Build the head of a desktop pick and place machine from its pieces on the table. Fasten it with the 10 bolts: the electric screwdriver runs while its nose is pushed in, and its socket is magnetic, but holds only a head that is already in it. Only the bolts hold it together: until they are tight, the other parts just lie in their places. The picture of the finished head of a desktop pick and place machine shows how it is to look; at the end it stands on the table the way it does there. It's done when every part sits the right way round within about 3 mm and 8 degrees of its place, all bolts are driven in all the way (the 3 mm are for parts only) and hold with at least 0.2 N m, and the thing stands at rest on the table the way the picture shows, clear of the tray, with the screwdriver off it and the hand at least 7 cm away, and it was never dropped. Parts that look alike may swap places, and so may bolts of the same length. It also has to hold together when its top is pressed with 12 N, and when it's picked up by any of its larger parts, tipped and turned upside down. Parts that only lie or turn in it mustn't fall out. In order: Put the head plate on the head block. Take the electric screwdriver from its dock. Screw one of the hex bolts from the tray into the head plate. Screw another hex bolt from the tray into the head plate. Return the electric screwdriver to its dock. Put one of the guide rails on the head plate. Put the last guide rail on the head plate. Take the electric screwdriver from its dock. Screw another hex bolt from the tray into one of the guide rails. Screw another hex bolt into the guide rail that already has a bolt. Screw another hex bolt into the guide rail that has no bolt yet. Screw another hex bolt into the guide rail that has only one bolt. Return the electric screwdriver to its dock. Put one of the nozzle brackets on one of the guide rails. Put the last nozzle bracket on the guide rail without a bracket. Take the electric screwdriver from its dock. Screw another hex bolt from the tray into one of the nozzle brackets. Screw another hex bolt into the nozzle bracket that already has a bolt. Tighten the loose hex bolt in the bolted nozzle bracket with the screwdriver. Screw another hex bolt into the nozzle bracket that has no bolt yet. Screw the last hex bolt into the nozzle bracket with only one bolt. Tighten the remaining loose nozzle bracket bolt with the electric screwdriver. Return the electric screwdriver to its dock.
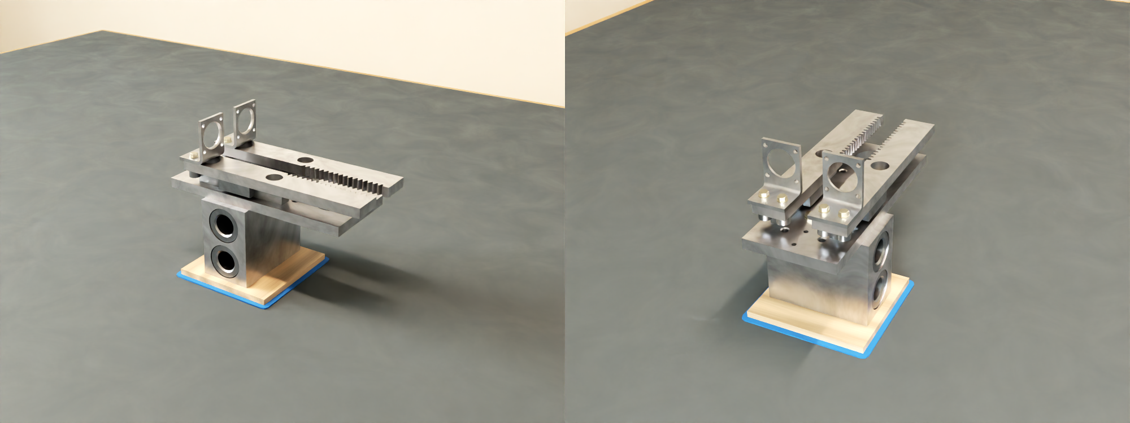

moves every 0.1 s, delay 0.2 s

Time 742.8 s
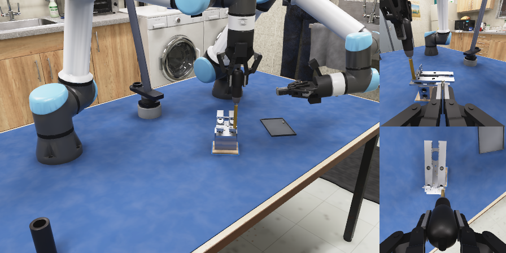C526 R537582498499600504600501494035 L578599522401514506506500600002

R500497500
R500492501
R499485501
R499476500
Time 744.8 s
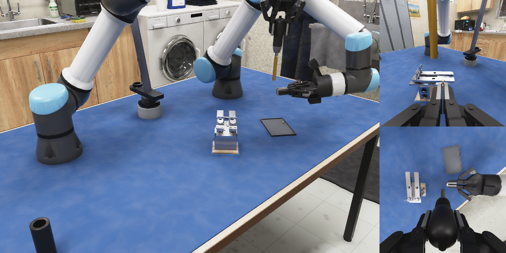C526 R573548520499600503600501494035 L578599522401514506507500600002

R501505500
R500504500
R500502500
hold
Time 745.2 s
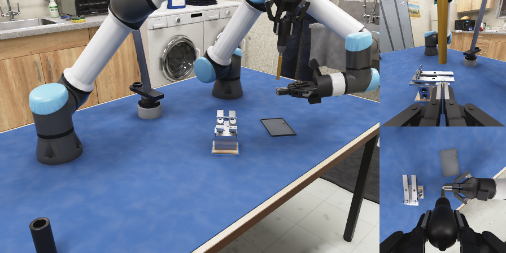C526 R575549522499600504600501494035 L578599522401514506506500600002

hold
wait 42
R500501501499500500500
R500503501
R500505501
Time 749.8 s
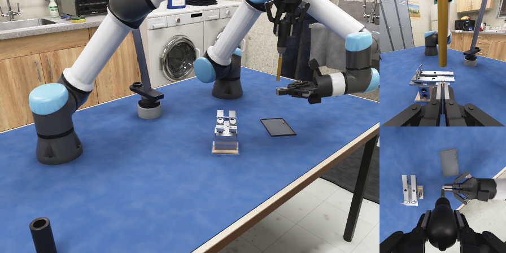C526 R575550522499600504600501494035 L578599522401514506506500600002

R500506500
R500507500
R500507500
R500508500
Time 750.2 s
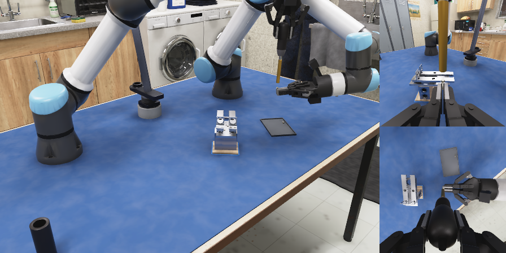C526 R575553522499600503600501494035 L578599522401514506506500600002

R500506500
R500505500
R500504500
R500506500
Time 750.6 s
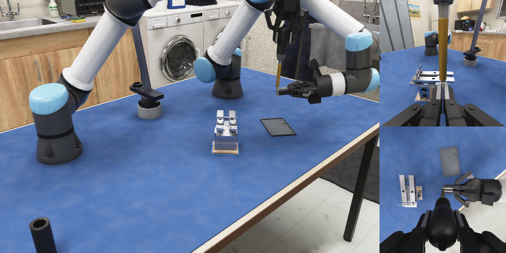C526 R575556522499600503600501494035 L578599522401514506506500600002

R500507500
R500507500
hold
R500504500
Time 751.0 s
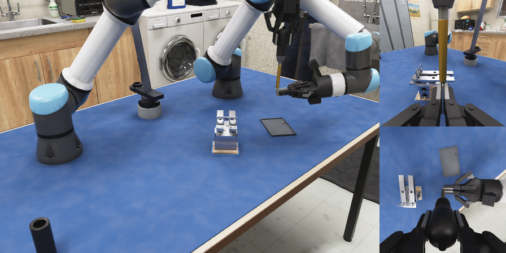C526 R575557522500600503600501494035 L578600522401515506507500600002

R500502500
R500501500
hold
R500502500
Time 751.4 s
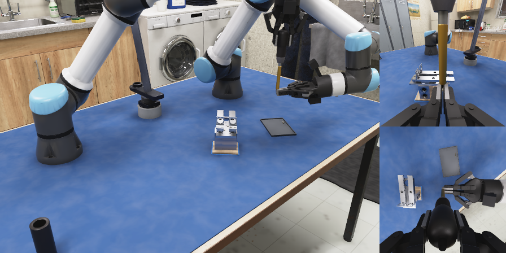C526 R575557522500600503600500494035 L578600522401515506507500600002

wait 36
L500499500500500500506
hold
hold
hold
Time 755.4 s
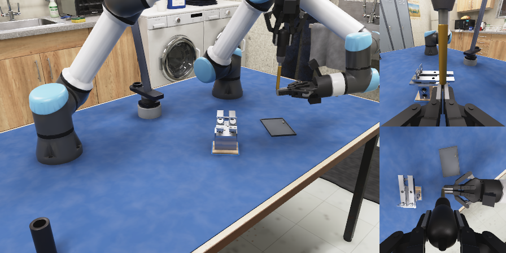C526 R575557522500600503600501494035 L578599522401515506506500600013

R499498500
R498497500
R496496500
R492496499 L502500500
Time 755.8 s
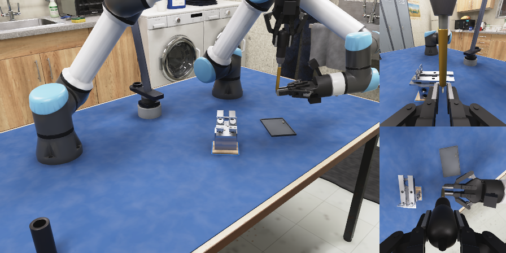C526 R575558522499600503600501494035 L578599522401515506506500600012

R486497496 L506499500
R478500491 L512498500
R470502486 L515499500501499500503
R464505482 L516500501502498498503
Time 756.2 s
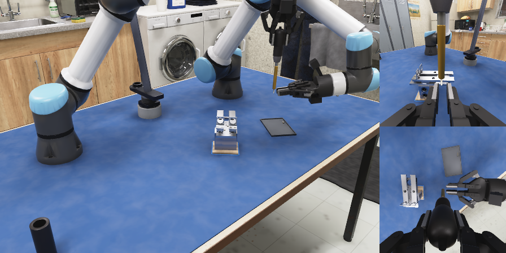C526 R570557521499600503600501494035 L580599522401515506506500600012

R461507480 L514502503504495495494
R459508479 L510505506507492493500
R459507480 L505508508508490491500
R458507479500500500500 L502509510509489490500
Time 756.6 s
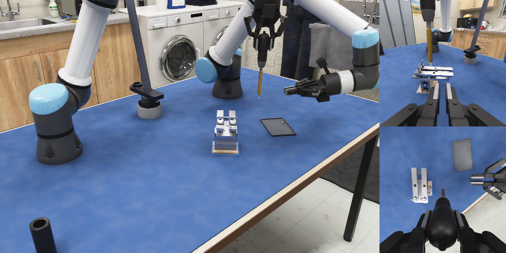C526 R554560513500600504600500494035 L587600523402519501501495600009

R460507479 L502510510509489489500
R462508480500500501500 L502510510509489488500
R467511483 L502509510509488488500
R475514488 L501509510509488489500
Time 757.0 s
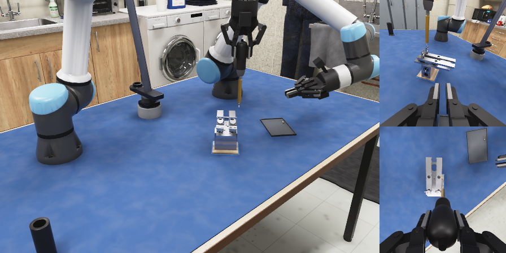C526 R537564503500600504600500494035 L588604527406533490483483597009

R485517492 L502510511509488489500
R494518496 L502509511510489488500
R498517499 L502509511510489488500
R500512500 L502510510509488488500
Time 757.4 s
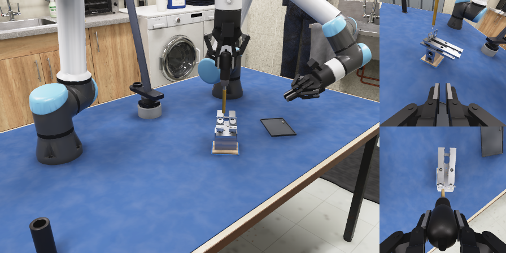C526 R527571499499600504600501494035 L589608532416550479463474589009

R500506500 L502510510509488488500
L502509511510489488500
L502509511510489489500
L502510511509488489500
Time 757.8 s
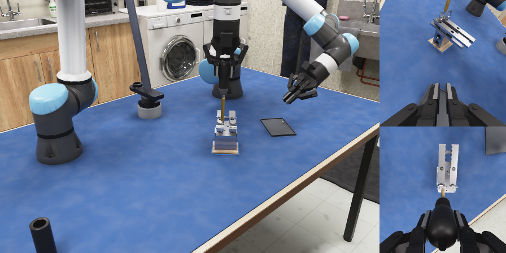C526 R527576499499600504600501494035 L590613536429566474444470577009

L502510511509488489500
L503509511509489488500
L503509511510489488500
L502509511510489489500
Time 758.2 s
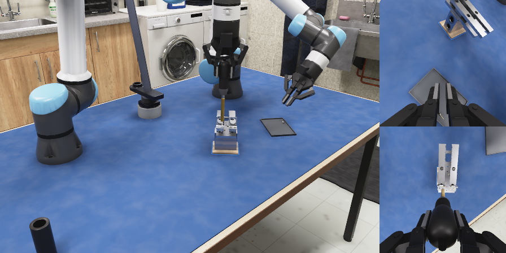C526 R527576499499600504600501494035 L591617541445579474427470561009

L502509511509489489500
L502510511509489489500
L502510511510489489500
L502509511510488489500
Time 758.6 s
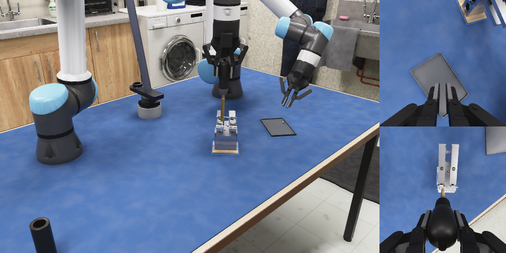C526 R527576499499600504600501494035 L592621546463590478413476543009

L502508511509489489500
L502509512509489489500
L503510512510489489500
L502509511509489489500
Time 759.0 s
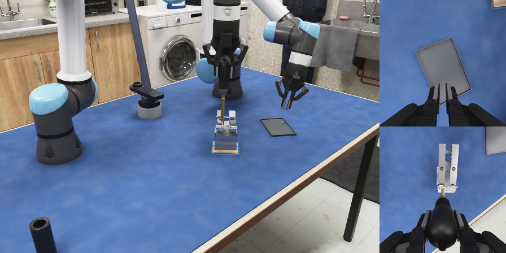C526 R527576499499600504600501494035 L593625551481597486404485524009

L502510509508491491500
L501512507506493493500
L501513505504495495500
L500513503
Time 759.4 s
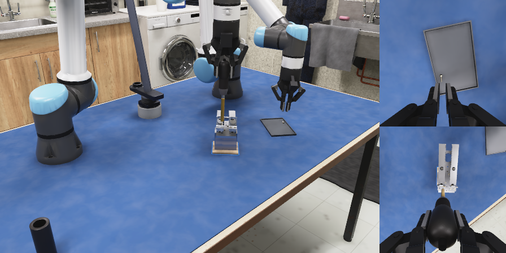C526 R527576499499600504600501494035 L594630555497600497400497508009

L500512501501500499500
L500509500
L500505500
hold
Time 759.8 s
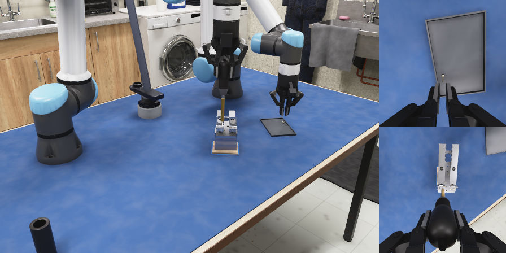C526 R527576499499600504600501494035 L594635557500600500400500505009

hold
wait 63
L500502499
R500500499501500500500 L499505499
R500501499 L499508499500499500500
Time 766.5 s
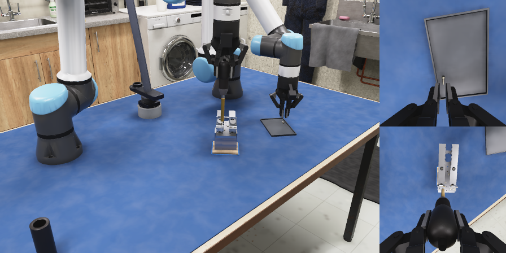C526 R527576499499600504600501494035 L594636556500600500400500505009

R500503500 L500510499
R500503500 L500509499
R500504500 L499505500
L500502500
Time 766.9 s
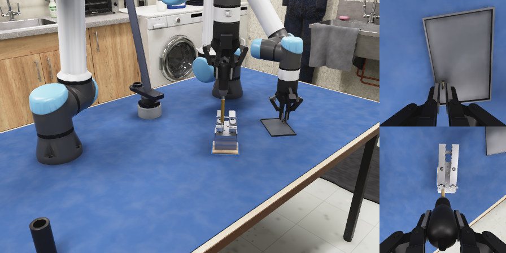C526 R527577498499600505600501494035 L594640556500600500400500504009

L500501500
R500499500
R500500499
R500501499
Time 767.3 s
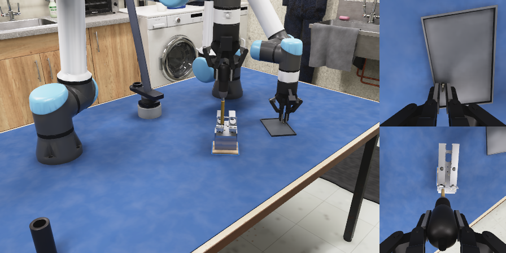C526 R527578498499600505600501494035 L594641556500600500400500504009

R500501500
R500501500
R500502500
hold
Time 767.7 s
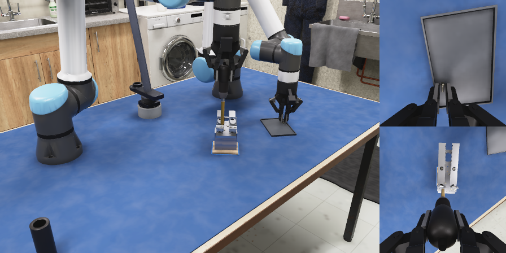C526 R527579498499600505600501494035 L594641556500600500400500504009

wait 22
L500500500500500500503
L500500500500500500503
L500500500500500500503
L500500500500500500503
L500500500500500500503
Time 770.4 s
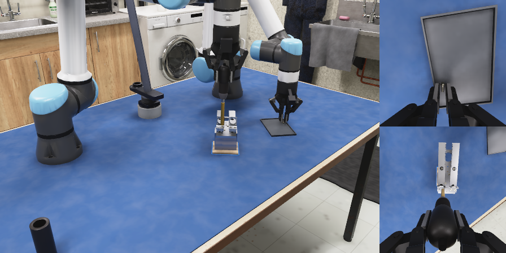C526 R527579498499600505600501494035 L594641556500600500400500504009

L500500500500500500494
hold
hold
hold
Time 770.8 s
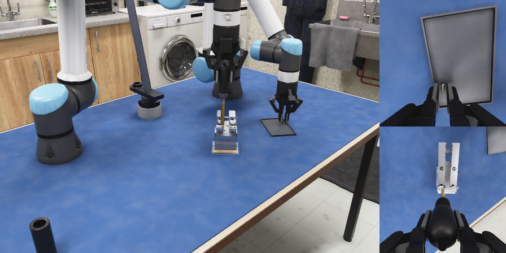C526 R527579498499600505600501494035 L594640556500600500400500504003

hold
L500500500500500500497
hold
L500502500500500500507
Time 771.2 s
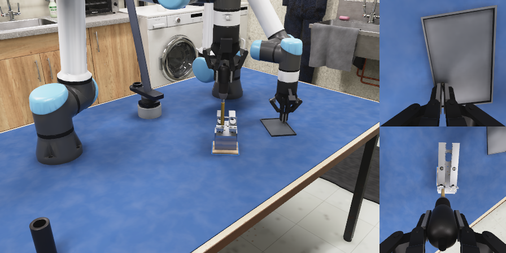C526 R527579498499600505600501494035 L594640556500600500400500504000

L500500500
hold
hold
hold
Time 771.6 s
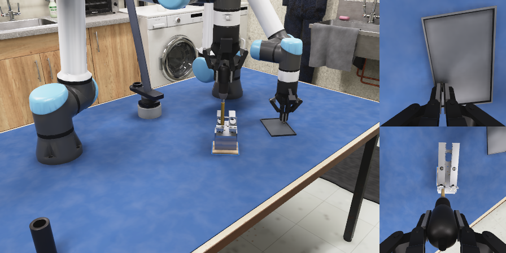C526 R527579498499600505600501494035 L594640556500600500400500504004

hold
hold
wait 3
L500500500500500500506
hold
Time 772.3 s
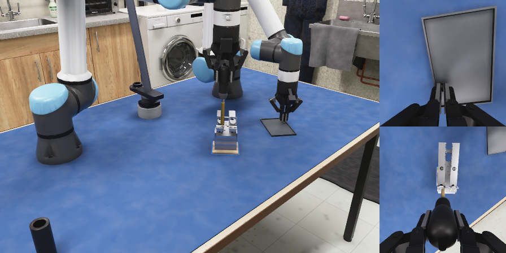C526 R527579498499600505600501494035 L594640556500600500400500504004

hold
hold
hold
L500498500
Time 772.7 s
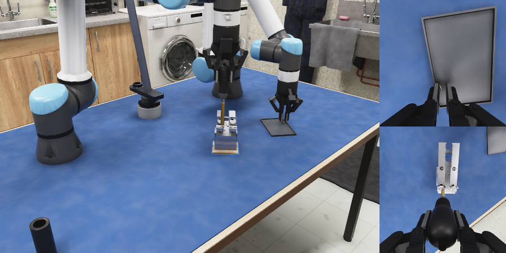C526 R527579498499600505600501494035 L594640556500600500400500504010

L500494500
L499490501
L498487502
L497486504
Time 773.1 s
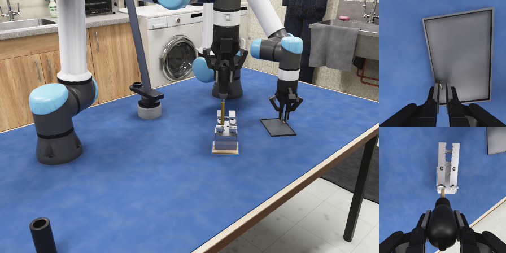C526 R527579498499600505600501494035 L594638556501600500400501504010

L497487504
L498491503
L498495502
hold
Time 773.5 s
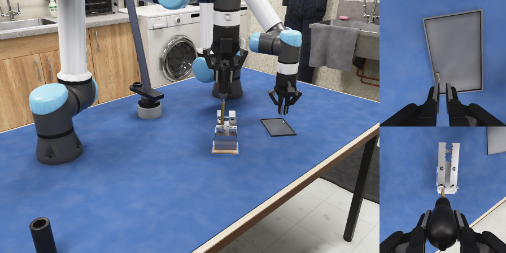C526 R527579498499600505600501494035 L593633558501600500400501504010

L500499500
hold
hold
hold
hold
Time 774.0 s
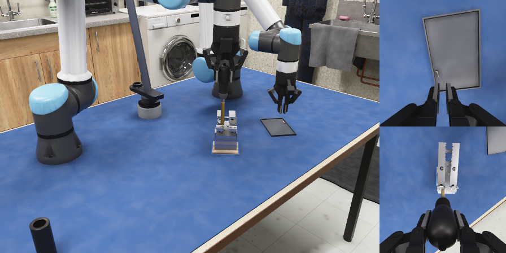C526 R527579498499600505600501494035 L592632558500600500400500504010

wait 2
R500500500
hold
R500501500
R500501500
R500501500
hold
R500500500
